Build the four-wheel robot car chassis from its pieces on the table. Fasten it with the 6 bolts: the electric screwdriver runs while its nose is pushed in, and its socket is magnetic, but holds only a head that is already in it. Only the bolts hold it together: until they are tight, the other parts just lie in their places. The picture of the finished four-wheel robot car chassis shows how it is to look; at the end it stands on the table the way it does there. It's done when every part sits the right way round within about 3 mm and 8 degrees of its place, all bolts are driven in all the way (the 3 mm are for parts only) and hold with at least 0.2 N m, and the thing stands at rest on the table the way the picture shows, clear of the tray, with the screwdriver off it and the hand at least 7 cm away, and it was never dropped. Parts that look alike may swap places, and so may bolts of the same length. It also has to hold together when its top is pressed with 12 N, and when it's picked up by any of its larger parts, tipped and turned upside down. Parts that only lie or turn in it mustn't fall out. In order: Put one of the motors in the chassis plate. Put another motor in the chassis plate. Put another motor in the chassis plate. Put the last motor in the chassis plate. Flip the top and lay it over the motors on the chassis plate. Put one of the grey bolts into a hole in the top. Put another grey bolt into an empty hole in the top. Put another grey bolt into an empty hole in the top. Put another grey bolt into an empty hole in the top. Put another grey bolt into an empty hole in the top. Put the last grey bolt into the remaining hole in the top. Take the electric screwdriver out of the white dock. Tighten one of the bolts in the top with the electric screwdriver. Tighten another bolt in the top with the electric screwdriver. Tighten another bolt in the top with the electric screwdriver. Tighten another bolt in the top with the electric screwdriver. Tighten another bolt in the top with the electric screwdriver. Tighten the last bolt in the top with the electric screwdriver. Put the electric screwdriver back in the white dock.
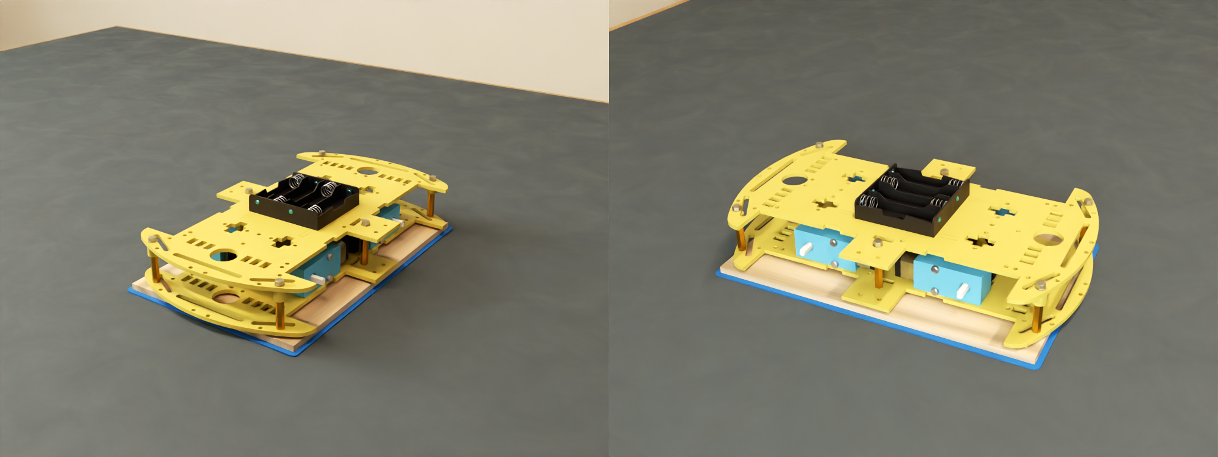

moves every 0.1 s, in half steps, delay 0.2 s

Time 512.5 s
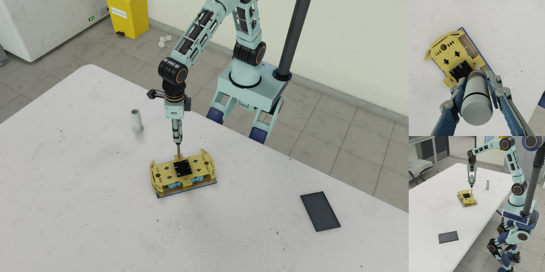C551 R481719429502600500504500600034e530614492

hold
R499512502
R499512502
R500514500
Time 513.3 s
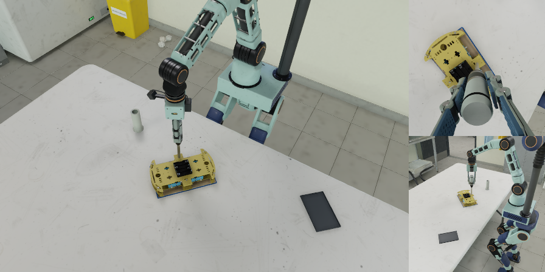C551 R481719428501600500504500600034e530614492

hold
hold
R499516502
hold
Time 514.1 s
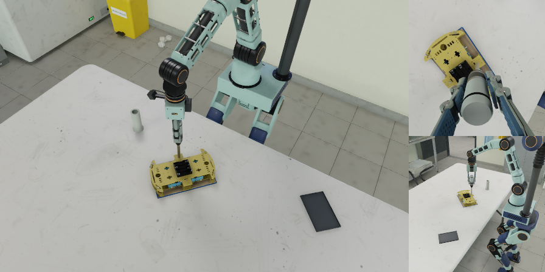C551 R481719428501600500504499600034e530614492

hold
hold
R499518502
hold
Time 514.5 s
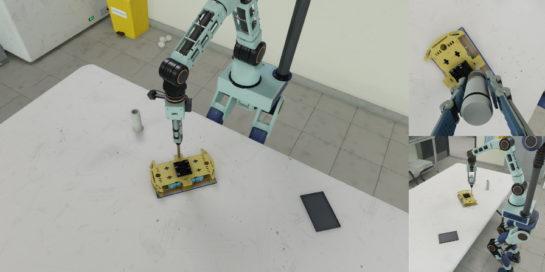C551 R481719428501600500504499600034e530614492

hold
hold
hold
R500520500
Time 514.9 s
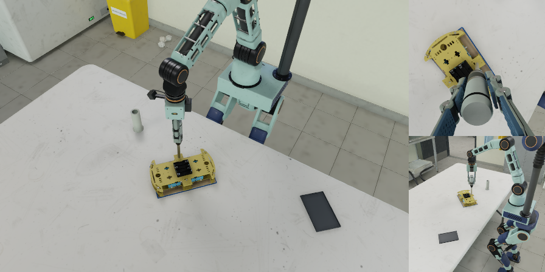C551 R481719428501600500504500600034e530614492

hold
hold
hold
hold
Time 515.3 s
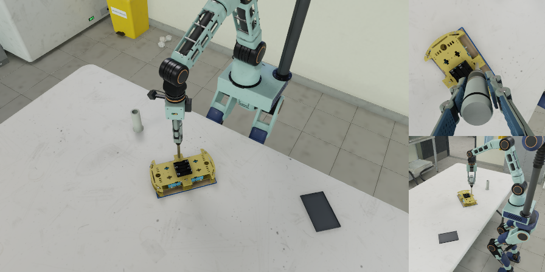C551 R481719428501600501504499600034e530614492

hold
hold
hold
hold
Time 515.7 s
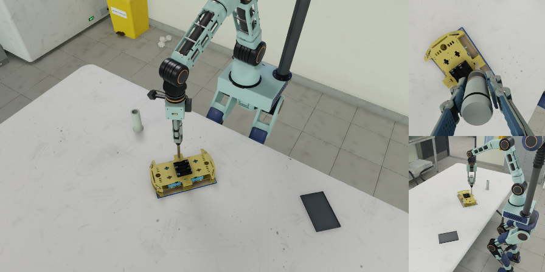C551 R481719428501600501504499600034e530614492

R499522502
hold
hold
hold
hold
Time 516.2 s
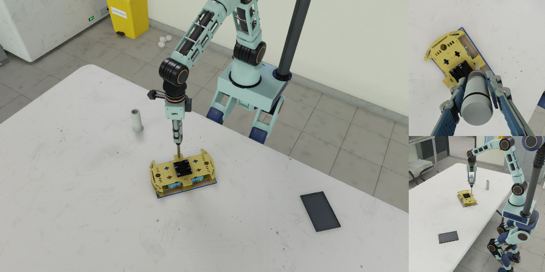C551 R481719428501600500504500600034e530614492

hold
hold
hold
hold
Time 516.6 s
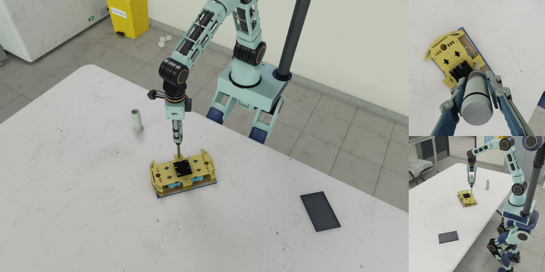C551 R481719428501600500504500600034e530614492

R500520500
R500516500
R500514500
R499510502
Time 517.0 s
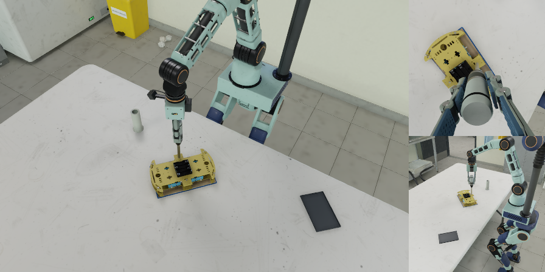C551 R481719428501600501504499600034e530614492

R498508499
hold
R499508497
R502508496
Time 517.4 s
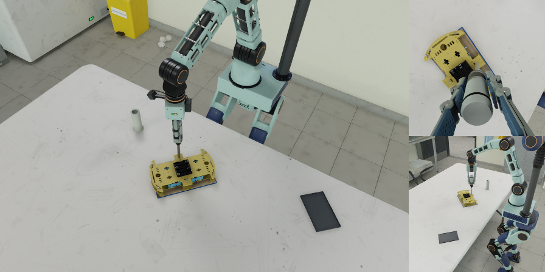C551 R481719428501600501504499600034e530614492

R504508497
R504510500
R505508503
R504508505
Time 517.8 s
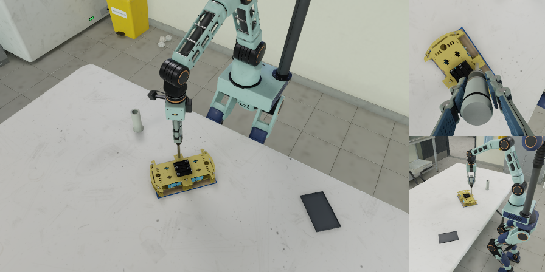C551 R481719428500600501504499600034e531614492

R502508505
R499510506
R497510505
R497508505
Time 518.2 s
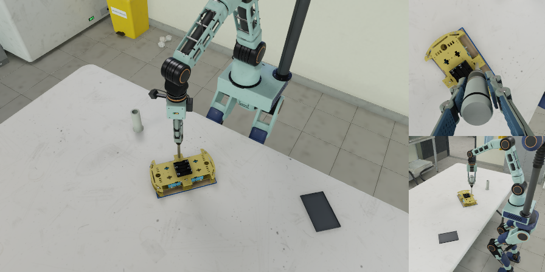C551 R482719429500600500504500600034e531613493

R496508503
R495508502
R494510499
R496510498
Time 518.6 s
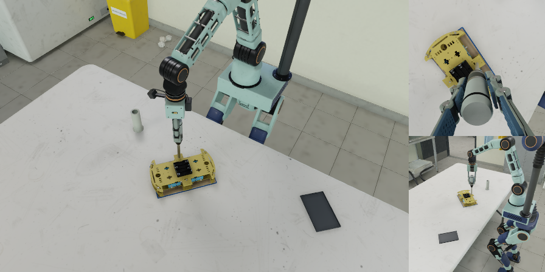C551 R481719429501600500503500600034e530614493

R499508497
R500508496
R502508496
R504508497
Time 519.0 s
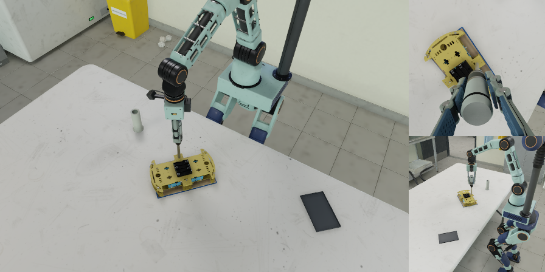C551 R481719428501600501504499600034e530614491

R504508500
R504508502
R503508504
R503508506
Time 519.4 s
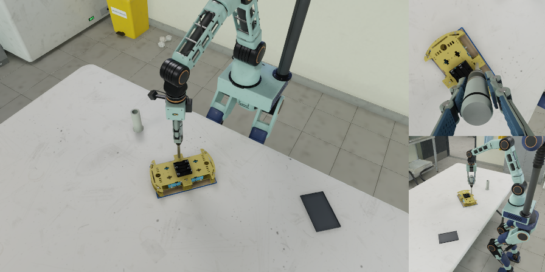C551 R481719428500600501504499600034e530614492

R502508505
R499508506
R497510505
R495510504
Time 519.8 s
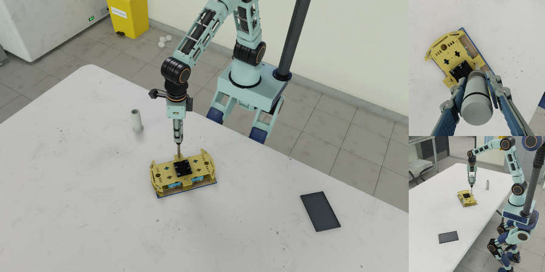C551 R481719429500600499504500600034e531613493

R495508502
R494508499
hold
R496508498
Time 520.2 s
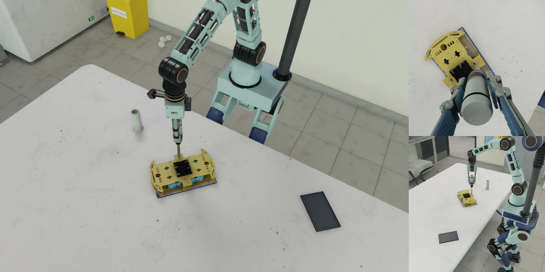C551 R481719428502600500504500600034e530614492

R499508497
hold
R500510500
hold
